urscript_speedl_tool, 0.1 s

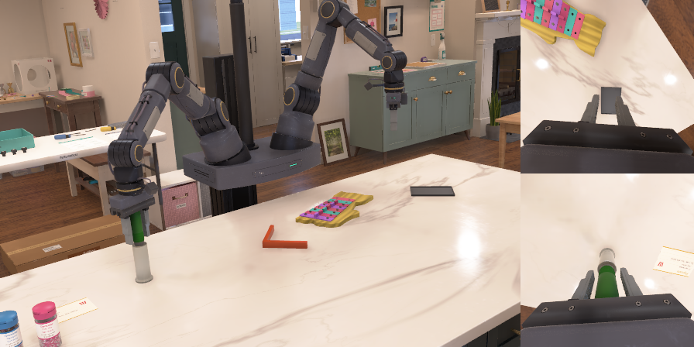R -358 548 1372, 1 100 1, -58 1 -82, 47. L 439 425 1937, 0 100 -1, 26 1 97, 30. Base. Camera 1434, -2 28 96, 100 7 0

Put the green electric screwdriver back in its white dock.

speedl(in_tool([0.000, 0.000, 0.000, 0.00, 0.00, 0.00]), a=5) # right
rq_move(125) # right
speedl(in_tool([0.000, 0.000, 0.000, 0.00, 0.00, 0.00]), a=5) # left
rq_move(186) # left
set_base([0.000, 0.000, 0.00])
